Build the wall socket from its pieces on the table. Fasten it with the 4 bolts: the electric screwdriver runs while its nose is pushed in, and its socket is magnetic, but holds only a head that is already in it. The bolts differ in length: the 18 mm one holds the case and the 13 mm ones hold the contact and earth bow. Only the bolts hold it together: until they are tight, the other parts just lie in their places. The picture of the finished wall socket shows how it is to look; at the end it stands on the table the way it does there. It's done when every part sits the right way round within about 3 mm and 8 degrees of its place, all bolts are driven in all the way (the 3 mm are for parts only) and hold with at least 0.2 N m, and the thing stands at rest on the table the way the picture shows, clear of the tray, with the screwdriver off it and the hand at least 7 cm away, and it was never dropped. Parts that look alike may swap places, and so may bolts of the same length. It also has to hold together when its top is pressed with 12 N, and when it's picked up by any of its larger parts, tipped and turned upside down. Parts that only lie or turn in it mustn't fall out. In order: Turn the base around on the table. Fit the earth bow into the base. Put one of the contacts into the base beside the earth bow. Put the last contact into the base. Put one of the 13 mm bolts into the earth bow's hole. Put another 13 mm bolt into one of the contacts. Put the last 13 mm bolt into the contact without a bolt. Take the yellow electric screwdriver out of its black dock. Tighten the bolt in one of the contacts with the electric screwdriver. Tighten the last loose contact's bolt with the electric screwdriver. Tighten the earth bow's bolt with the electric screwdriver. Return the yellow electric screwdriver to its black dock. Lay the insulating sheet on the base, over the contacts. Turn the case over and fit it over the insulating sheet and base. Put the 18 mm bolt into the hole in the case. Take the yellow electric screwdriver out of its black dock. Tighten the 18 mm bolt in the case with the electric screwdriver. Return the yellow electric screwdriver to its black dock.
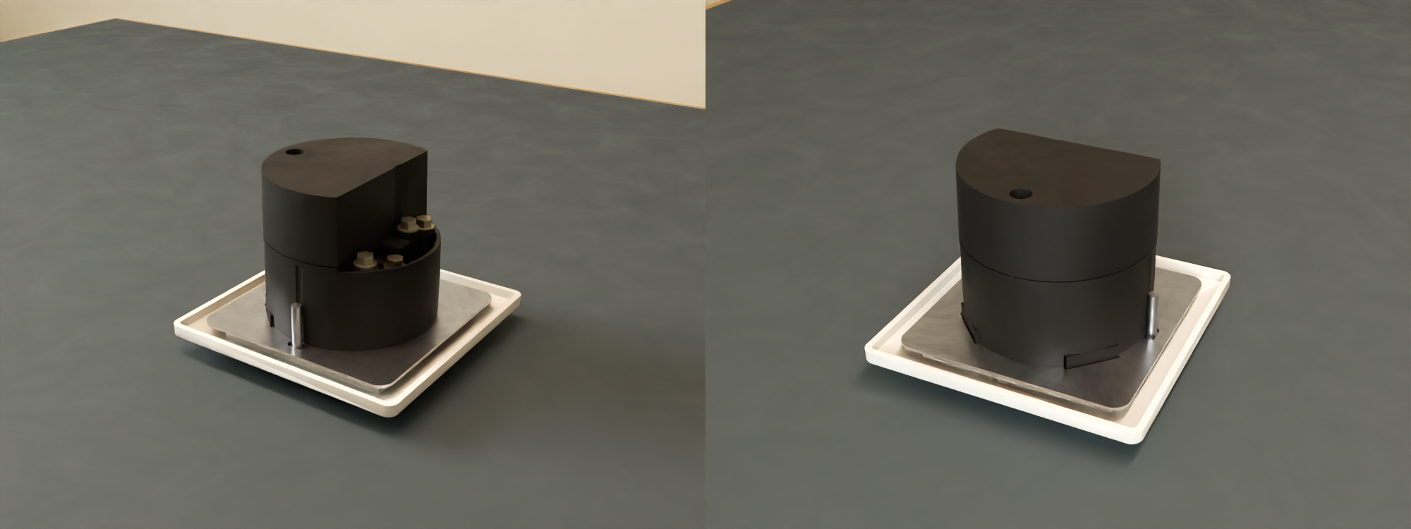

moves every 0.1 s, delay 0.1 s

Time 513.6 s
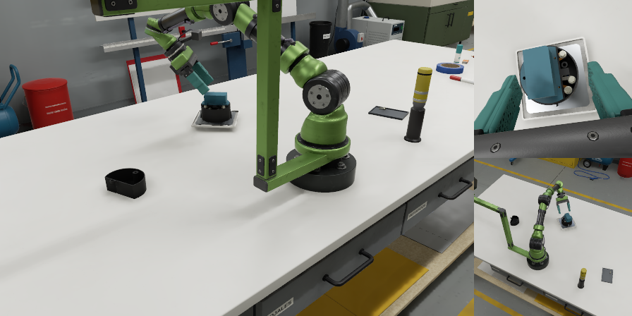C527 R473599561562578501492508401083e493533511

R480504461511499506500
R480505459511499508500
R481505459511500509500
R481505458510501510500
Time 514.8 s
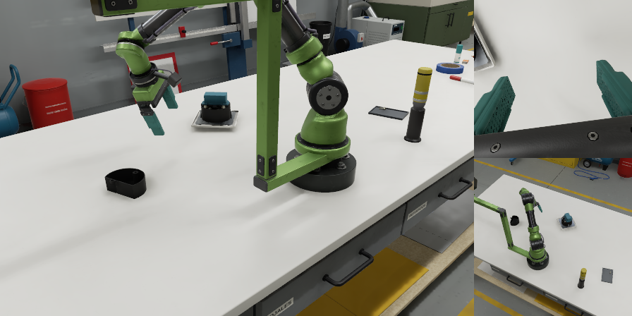C527 R449605505520592533474537411094e504513479

R487505452497505516500
R487506451495505516500e509494493
R487505451493505516500
R488505453492506515500e505497499
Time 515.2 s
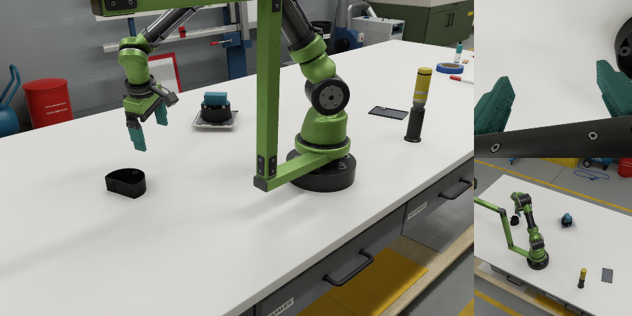C527 R443608484499596528460526412094e508510474

R489504457492506513500
R491504462492505511500
R494502471493503508500
R497502483495502504500e500500502
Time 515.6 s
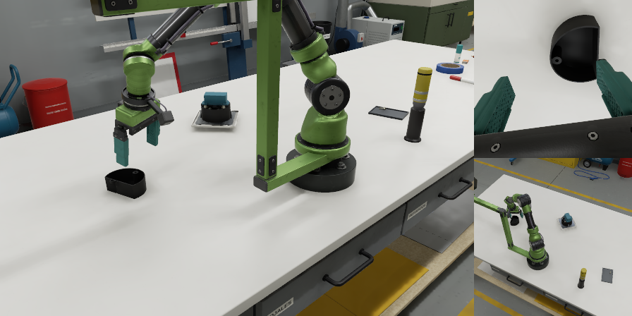C527 R438610465482597518449506414094e510509472

R498501492497501502500
hold
R500500499
hold
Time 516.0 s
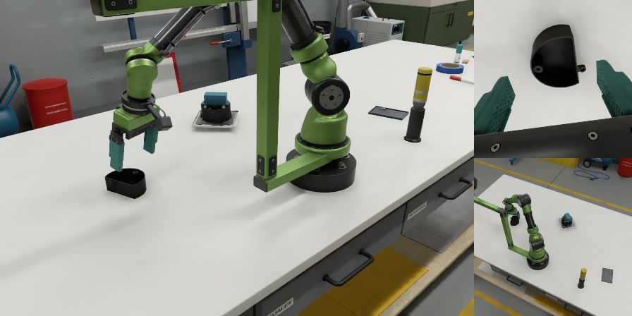C527 R437610460478597514448500415094e510509473

hold
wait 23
R500502501500500500488
R499507501500499500500
R497514503500498500500
